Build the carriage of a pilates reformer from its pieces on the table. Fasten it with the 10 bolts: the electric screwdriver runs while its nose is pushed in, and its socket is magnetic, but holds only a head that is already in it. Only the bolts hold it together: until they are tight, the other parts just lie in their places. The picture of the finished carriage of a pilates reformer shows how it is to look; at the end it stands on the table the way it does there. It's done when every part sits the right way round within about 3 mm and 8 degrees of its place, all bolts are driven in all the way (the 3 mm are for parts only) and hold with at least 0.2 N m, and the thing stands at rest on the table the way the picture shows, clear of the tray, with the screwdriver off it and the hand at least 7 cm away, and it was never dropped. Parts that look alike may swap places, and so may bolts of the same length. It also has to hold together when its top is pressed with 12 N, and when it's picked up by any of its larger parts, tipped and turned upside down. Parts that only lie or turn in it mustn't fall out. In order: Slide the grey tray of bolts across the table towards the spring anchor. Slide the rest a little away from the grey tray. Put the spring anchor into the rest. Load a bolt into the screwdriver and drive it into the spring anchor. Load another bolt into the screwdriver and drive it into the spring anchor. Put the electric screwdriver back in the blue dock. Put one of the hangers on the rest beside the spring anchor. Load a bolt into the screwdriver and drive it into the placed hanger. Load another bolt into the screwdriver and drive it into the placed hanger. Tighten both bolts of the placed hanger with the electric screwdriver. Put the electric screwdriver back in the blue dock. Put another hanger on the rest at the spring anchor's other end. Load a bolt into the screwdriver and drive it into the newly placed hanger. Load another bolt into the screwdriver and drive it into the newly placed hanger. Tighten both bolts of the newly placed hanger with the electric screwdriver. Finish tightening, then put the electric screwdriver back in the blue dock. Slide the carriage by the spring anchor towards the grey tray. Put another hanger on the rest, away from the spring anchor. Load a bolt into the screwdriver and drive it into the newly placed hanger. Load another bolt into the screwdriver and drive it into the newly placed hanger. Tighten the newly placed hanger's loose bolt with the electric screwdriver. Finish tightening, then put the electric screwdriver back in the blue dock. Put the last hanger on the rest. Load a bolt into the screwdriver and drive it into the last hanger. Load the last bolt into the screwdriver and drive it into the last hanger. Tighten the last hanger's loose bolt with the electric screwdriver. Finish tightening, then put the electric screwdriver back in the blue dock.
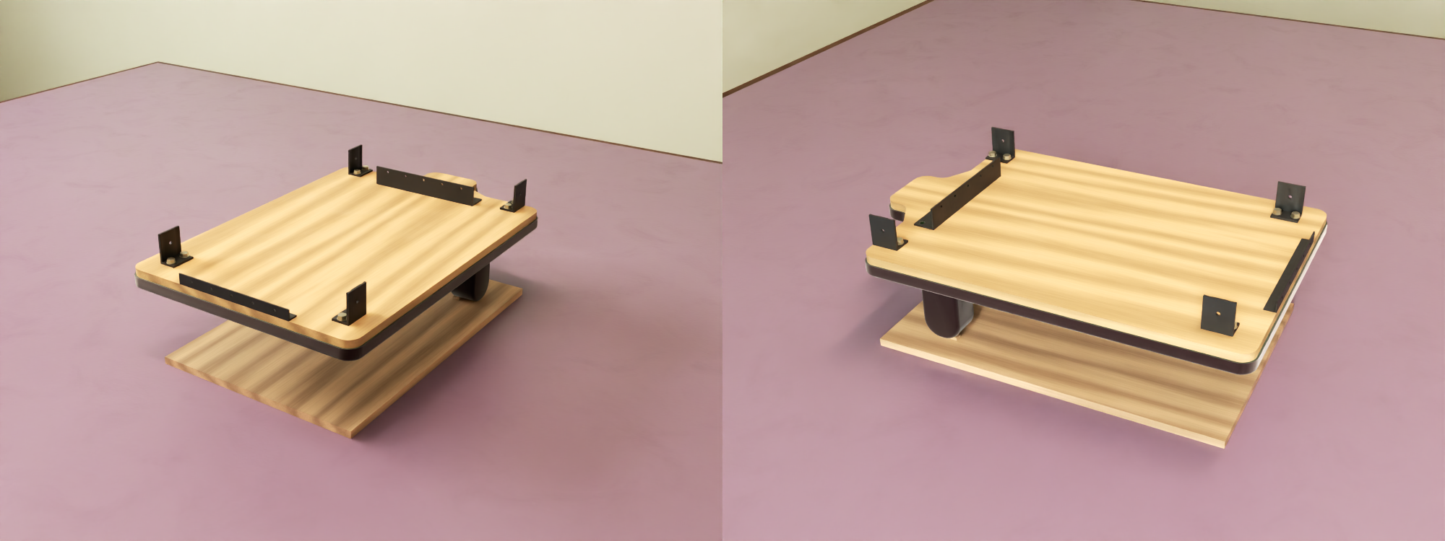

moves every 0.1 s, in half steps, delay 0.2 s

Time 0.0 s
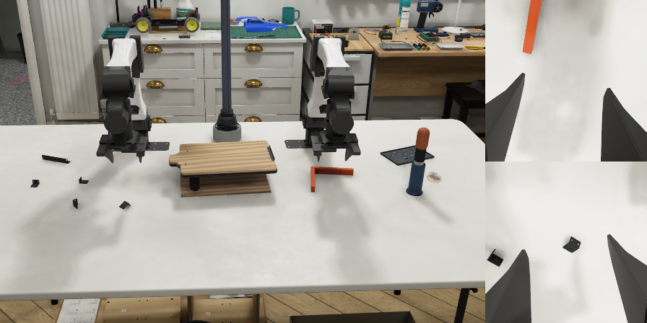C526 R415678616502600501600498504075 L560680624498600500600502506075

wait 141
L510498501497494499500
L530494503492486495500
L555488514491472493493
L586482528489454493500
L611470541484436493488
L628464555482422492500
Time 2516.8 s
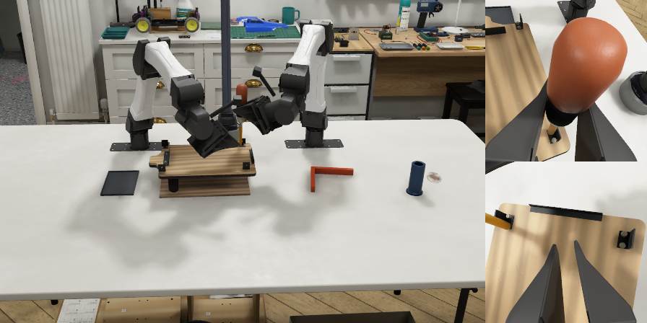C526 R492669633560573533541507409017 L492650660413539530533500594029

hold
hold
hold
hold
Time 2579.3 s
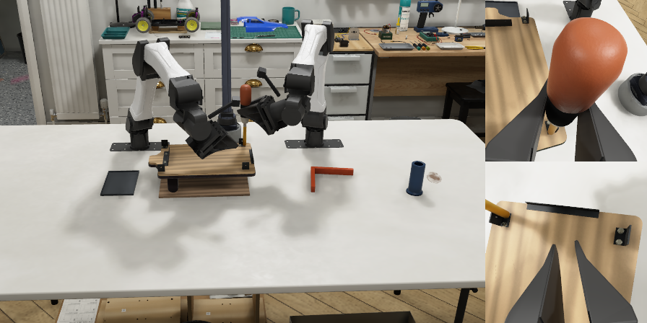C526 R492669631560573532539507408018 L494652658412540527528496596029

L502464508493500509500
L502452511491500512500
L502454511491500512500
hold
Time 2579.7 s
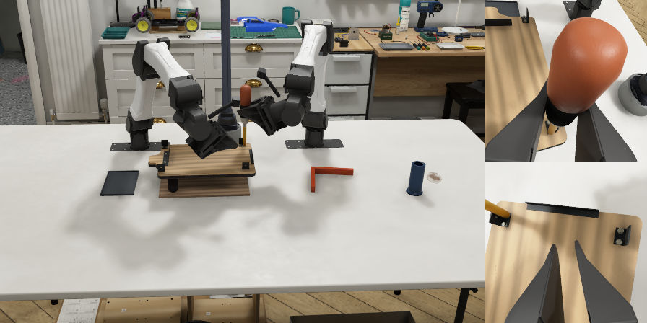C526 R492669631560573532539507408018 L495650658412539527528496596029

hold
hold
hold
hold
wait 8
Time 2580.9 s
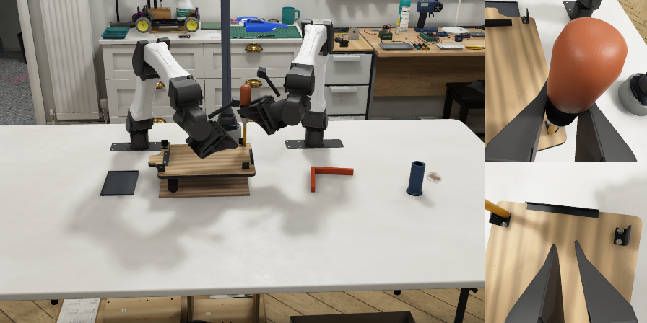C526 R492669631560573532539507408018 L495650658412539527528496596029

hold
L501470509493500509500
L502504503498500497500
L504540500502500485500
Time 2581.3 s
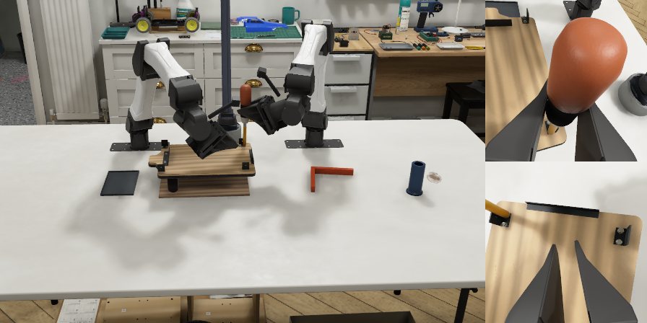C526 R492669631560573532539507408018 L495650658412539527528496596029

L506564499506500475500
L507580500508500470500
L507580500507502468500
L508564502505500474500
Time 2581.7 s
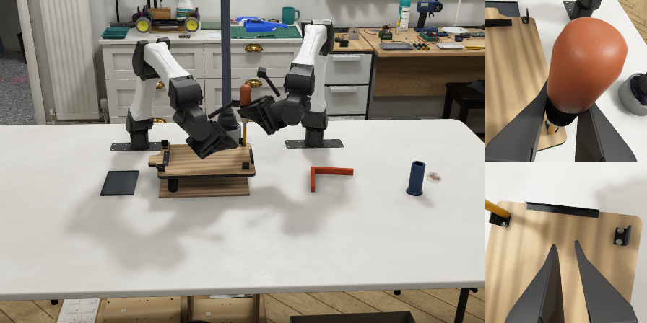C526 R492669631560573532539507408018 L494651658412539527528496596029

L505510509499500494500
L501462513494500510500
L502454515492500514500
L503458512491500512500
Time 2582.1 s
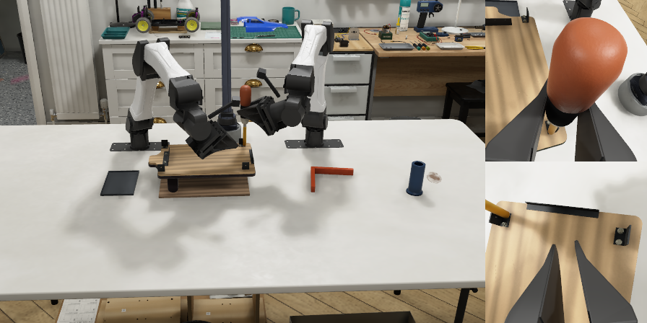C526 R492669631560573532539507408018 L494651658412539527528496596029

L503460512
hold
hold
hold
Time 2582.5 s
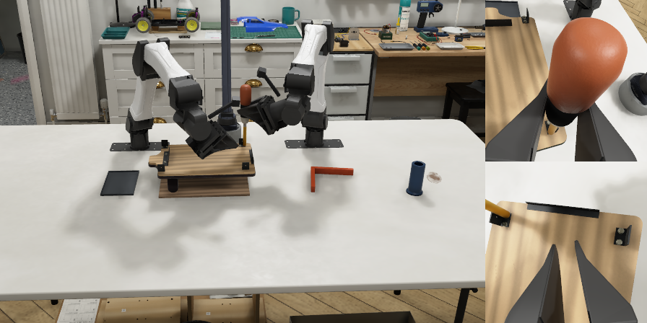C526 R492669631560573532539507408018 L495650658412539527528497596029

hold
hold
hold
hold
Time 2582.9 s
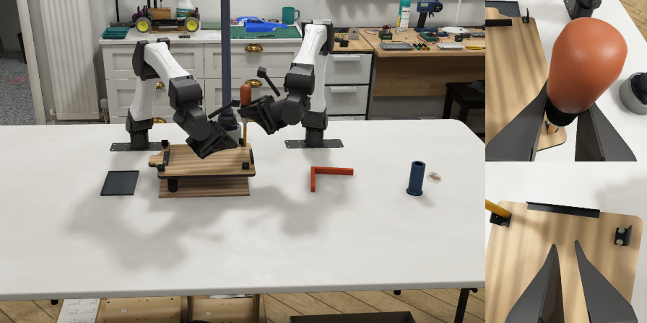C526 R492669631560573532539507408018 L495650658412539527528497596029

hold
hold
hold
hold
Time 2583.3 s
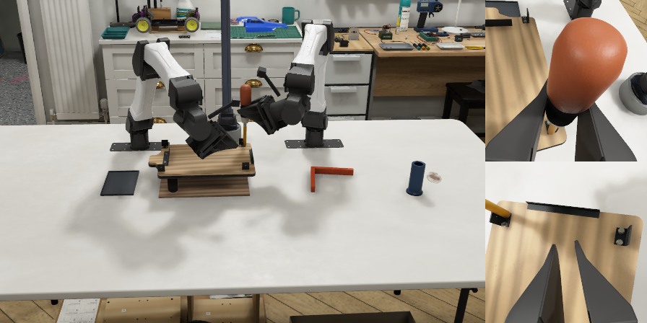C526 R492669631560573532539507408018 L495650658412539527528497596029

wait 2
L501476509497500507500
L502512503501500495500
L504546500506500483500
L509570499508500474500
L511582498509500469500
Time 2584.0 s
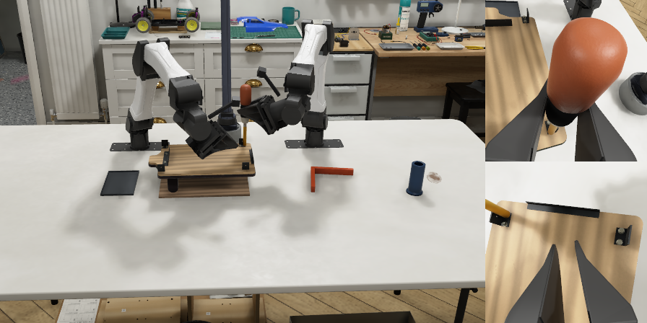C526 R492669631560573532539507408018 L495650658412539527528497596029

L512582500
L509556504506500478500
L503498510499502498500
L499460514494502513500
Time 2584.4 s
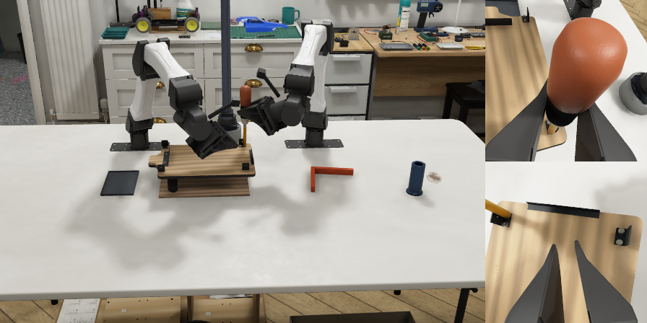C526 R492669631560573532539507408018 L495652658412540527527496596029

L499454514492502514500
L500458512
L500460512
hold
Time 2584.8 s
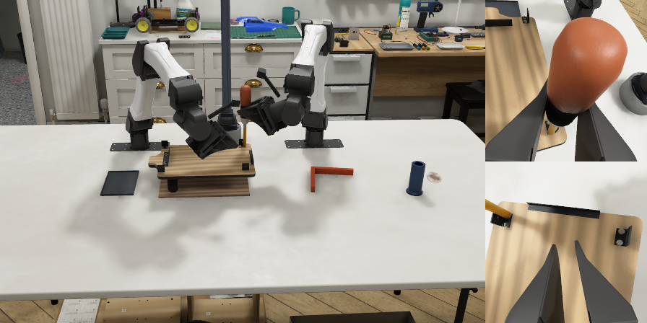C526 R492669631560573532539507408018 L494651658412539527528497596029

hold
hold
hold
hold
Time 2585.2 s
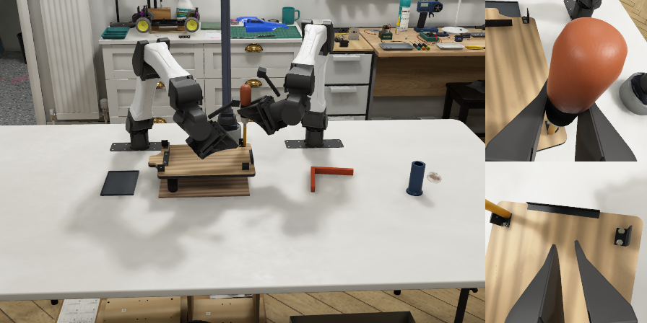C526 R492669631560573532539507408018 L494650658412539527528497596029

hold
hold
hold
hold
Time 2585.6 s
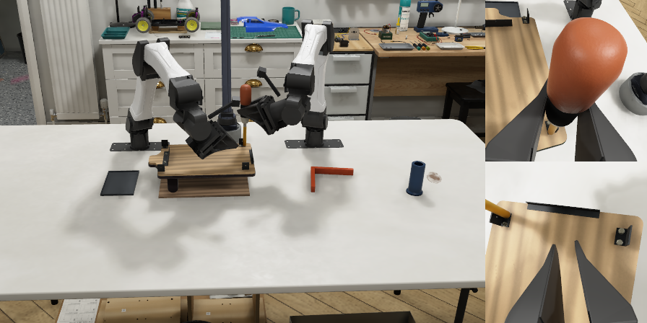C526 R492669631560573532539507408018 L494650658412539527528497596029

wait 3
L501468509494500510500
L502498503500500500500
L503536498503500486500
L507562496507500477500
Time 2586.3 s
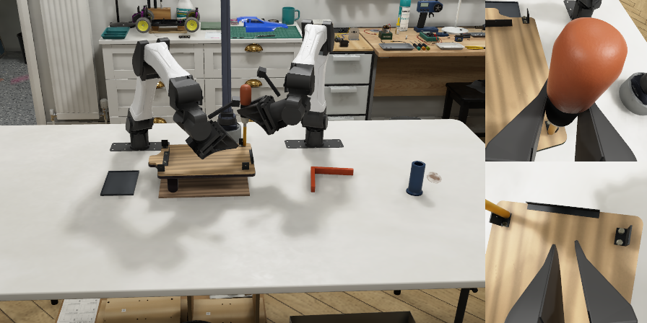C526 R492669631560573532539507408018 L494650658412539527528497596029

L510582497509500469500
L511584496508500467500
L511574498508500470500
L505520504500502488500
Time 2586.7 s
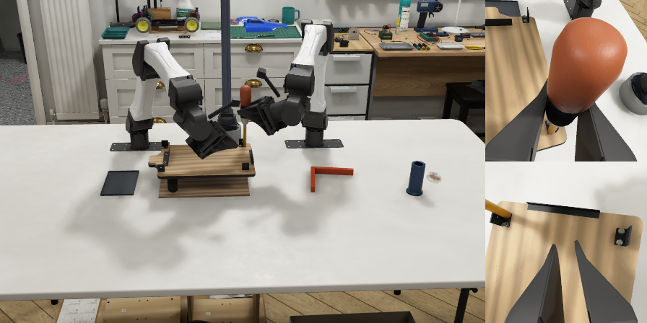C526 R492669631560573532539507408018 L494652658412540527528496596029

L501466509493502509500
L500452512492502514500
L500452512
L501456509491500512500
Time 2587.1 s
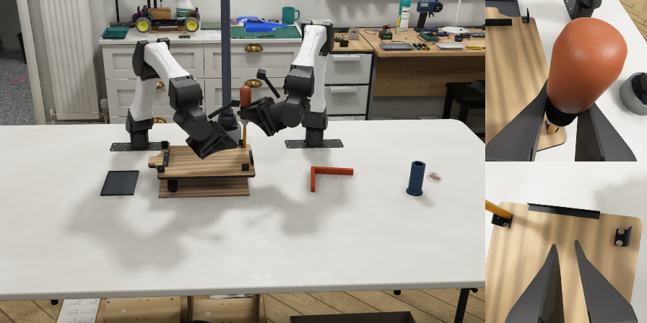C526 R492669631560573532539507408018 L494651658412539527528496596029

L501458509
hold
hold
hold
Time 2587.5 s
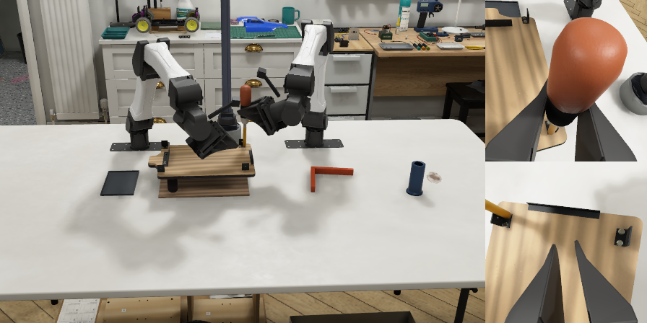C526 R492669631560573532539507408018 L494651658412539527528497596029

hold
hold
hold
hold
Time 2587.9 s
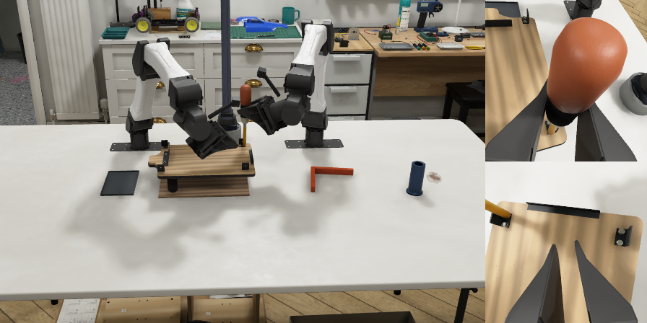C526 R492669631560573532539507408018 L494650658412539527528497596029

hold
hold
hold
hold
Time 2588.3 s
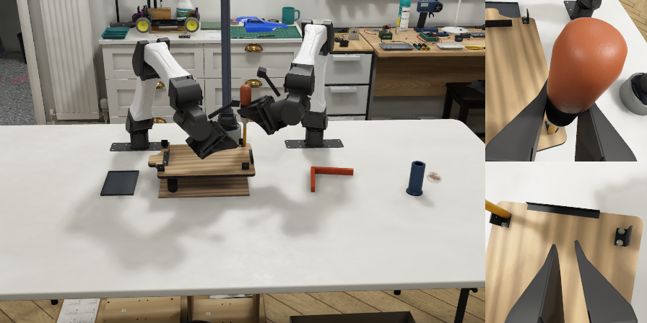C526 R492669631560573532539507408018 L494650658412539527528498596029

hold
L500480504497500507500
L500516500501500495500
L502550496506500483500
L507576496509500472500
L510590497509500464500
L511590498
L508560502505500474500
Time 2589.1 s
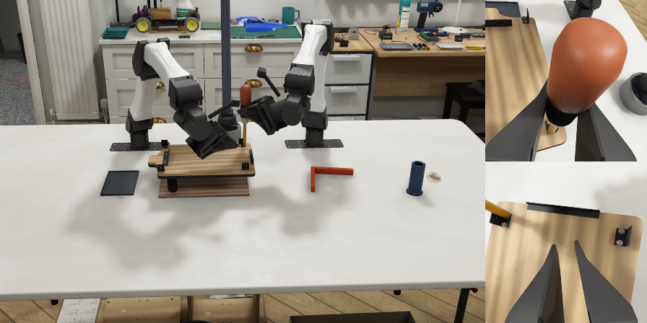C526 R492669631560573532539507408018 L494652658412539527528497596029

L502498508498500497500
L499458510493500511500
L498450513492500514500
L498454513
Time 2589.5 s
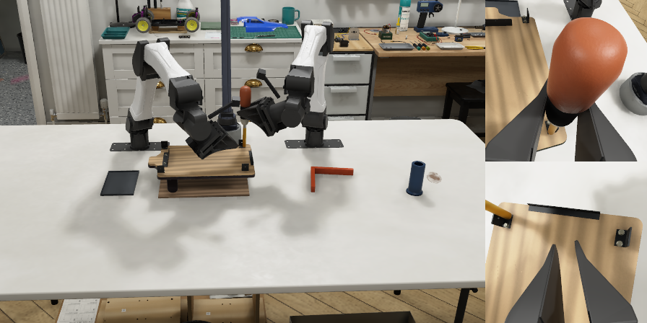C526 R492669631560573532539507408018 L494652658412539527528496596029

hold
L499460510
hold
hold
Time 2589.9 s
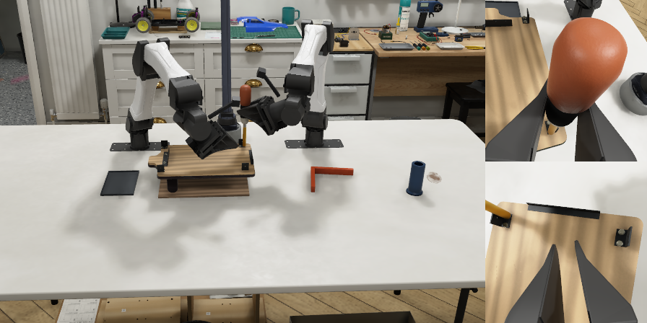C526 R492669631560573532539507408018 L494650658412539527528497596029

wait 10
L500492504498500501500
L500530500505500488500
L503560498507500477500
L508586498508500467500
L510592497509500464500
hold
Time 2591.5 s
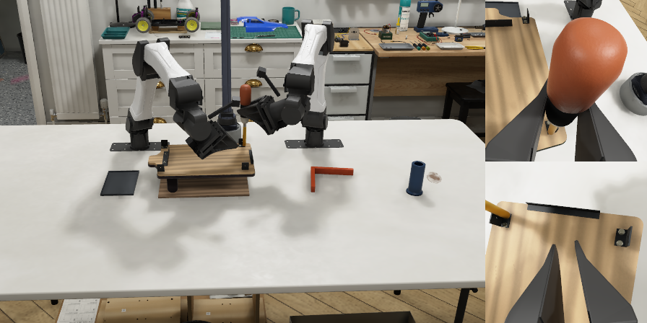C526 R492669631560573532539507408018 L494651658412540527528497596029

L507538503503500482500
L501474506496500505500
L501452509494500513500
L502450511492500514500
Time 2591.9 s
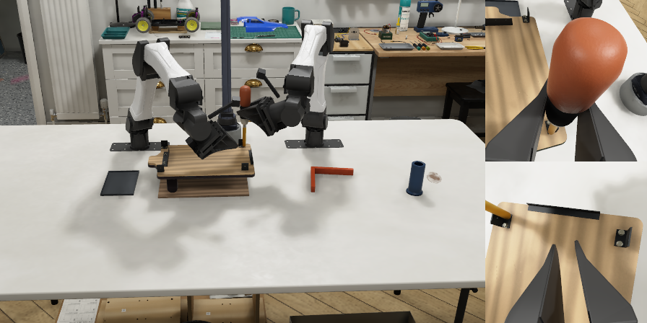C526 R492669631560573532539507408018 L494652658412540527528496596029

hold
hold
hold
L501460509
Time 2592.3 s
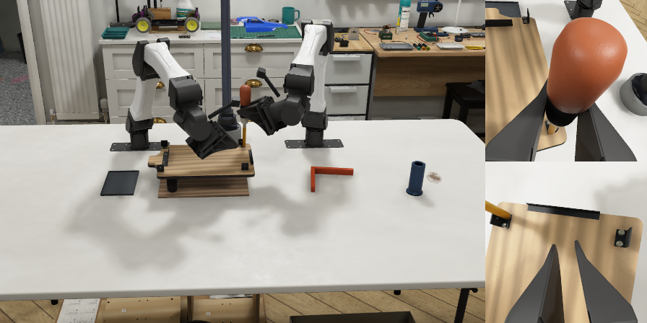C526 R492669631560573532539507408018 L494650658412539527528497596029

hold
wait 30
R499510498495500503503 L500462507495500512500
R495500519488492503500 L498466501498500513500
R488500539480484505496 L497468499499500514500
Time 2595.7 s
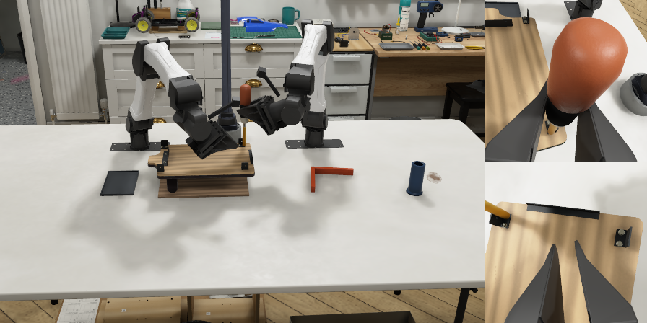C526 R492669631560573532539507408018 L494650658412539527528498596029

R475510559472476507500
R467516570464470510496
R464524568462468511500
R463542552468470512497
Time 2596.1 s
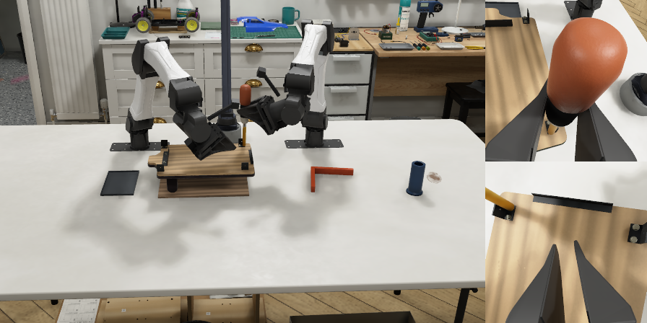C526 R490671636556576533543506410013 L494650658412539527528498596029

R470566532481476516500
R480576517490482515497
R490566506495488512500
R497556502499490510505
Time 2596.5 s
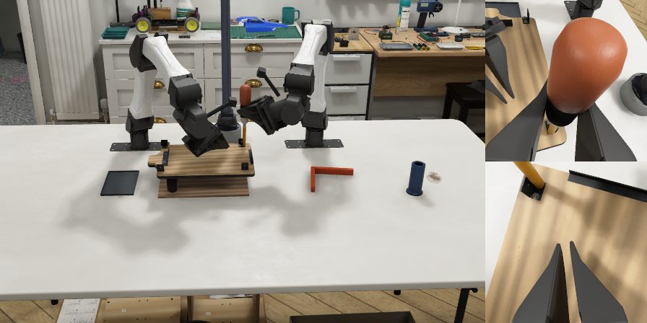C526 R485677644548582532553502415002 L494650658412539527528498596029

R498550501
R497544502501494509500 L498462501498500515500
R492546502500494512500 L500454504494500517500
R490550503 L502444511490500518500
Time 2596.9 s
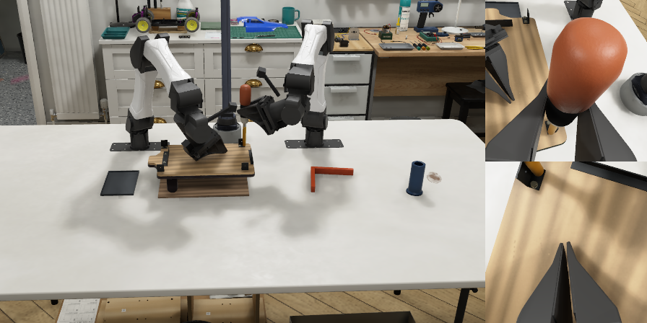C526 R485681644546583532555502417004 L494650658412539527528498596029

R488554503499494514500 L503432517483500519500
R488554503499494514500 L505418525477502520500
L509410532473502521500
R491540505497494511500 L510412533473502521500
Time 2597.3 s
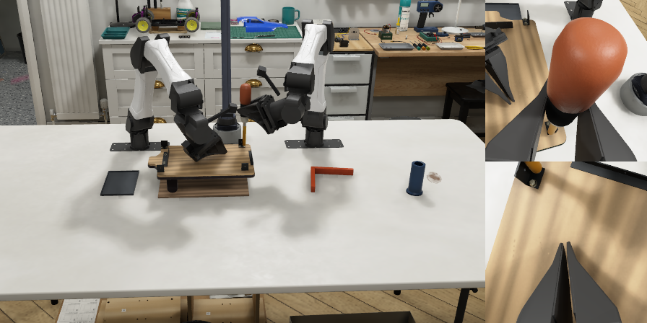C526 R484681644545583532555503417004 L495649658411539526528500596029

R497516507495494503500 L509420532475502520500
R501496506492494498500 L508430525
R501480506488494495500 L505442520484502516500
R501472506485496495500
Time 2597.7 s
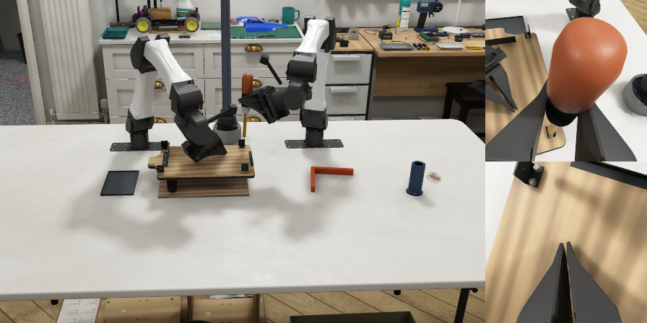C526 R484682644544584532555503417004 L496642662410538522528511595029

hold
hold
hold
hold
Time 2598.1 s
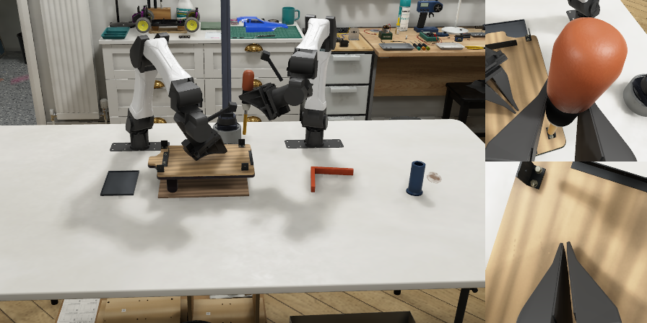C526 R484680644546584530555500417004 L496641663410538521528513595029

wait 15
R499492503
R499476498492500495500 L497468507494504510500
R502456492495506491506 L489482502497506507500
R510452478503512489500 L481486500498510504500
R520452463513520487507 L477488497498512504500
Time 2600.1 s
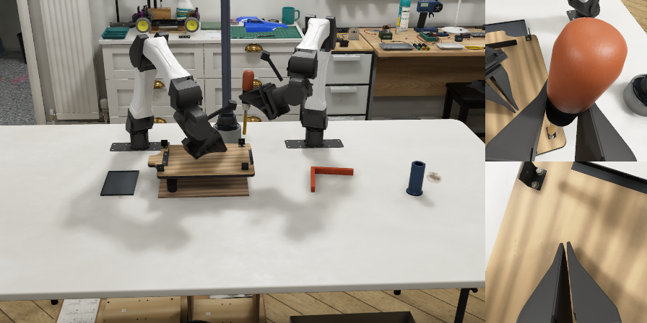C526 R484679644546584530556499417004 L496641663410538521528513595029

R533446446523526484500 L475488496497512502500
R539450433532532483500 L477488497497510502500
R535468437538530486500 L483484499496508505500
R529484450541528490500
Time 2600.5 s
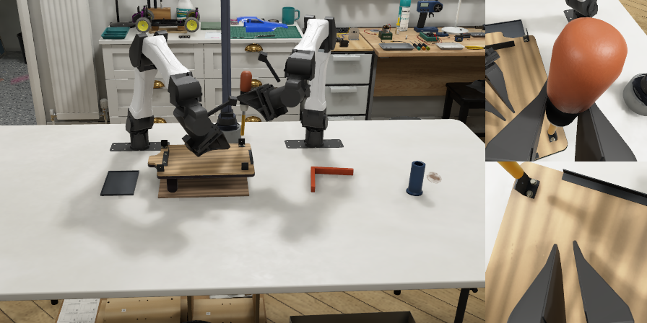C526 R486674641551582528551497414015 L494642662411539524531512594029

R518488468
R510490482525514495506
hold
R503496493515508498497
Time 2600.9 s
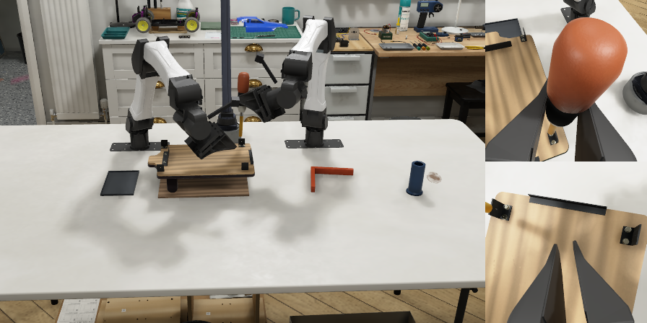C526 R491670632559575531542505409015 L492643663412540526533512594029

hold
hold
R502502492509504499500
hold
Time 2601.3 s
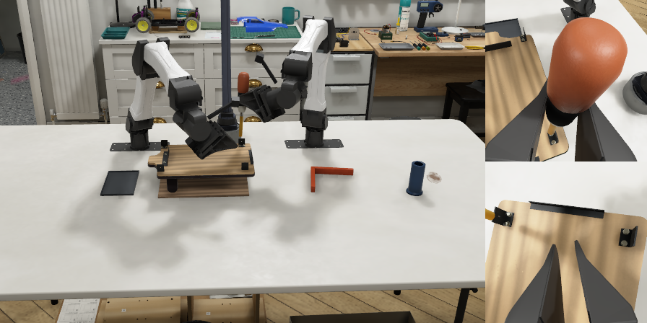C526 R491669632560573532540508409018 L492643663412540526533512594029

R502502492
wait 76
R504506502508500498500 L496478500498504508500
R504514519505490497500 L497476499500504512500
R503518533502480492500 L497474499499504514500
R501518541494468485500 L497472499
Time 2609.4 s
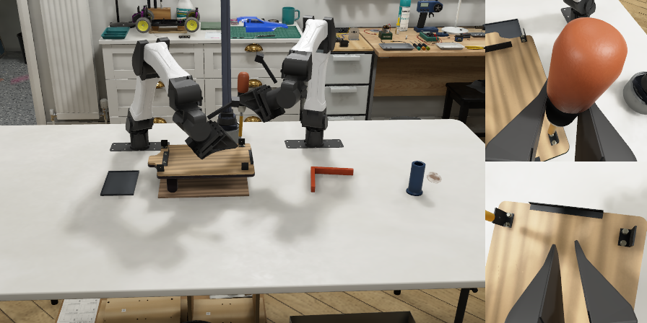C526 R491669632560573533539508408018 L492643663412540526533512593029

R494516545487456478500 L498470501500504516500
R493516551478446471500 L498470504499504517500
R489514553472438465500 L497474502500504516500
R488514554468434461500 L495484496506504515500
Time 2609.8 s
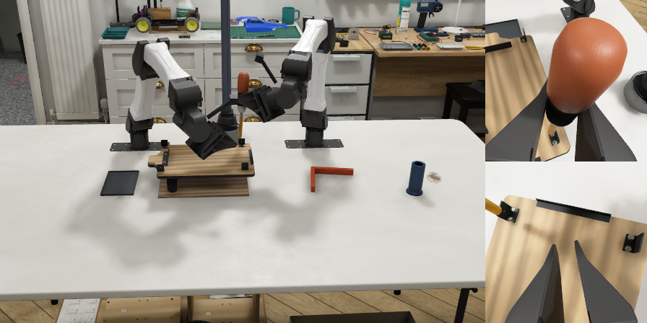C526 R491669635560572535550500413018 L492643662412540526534513593029

R485516553465432456500 L492494491510504513500
R483516550464430454500 L490504487513504511500
R480518549463430452500 L489506486515502510500
R478520546461432451500 L492502486513502511500
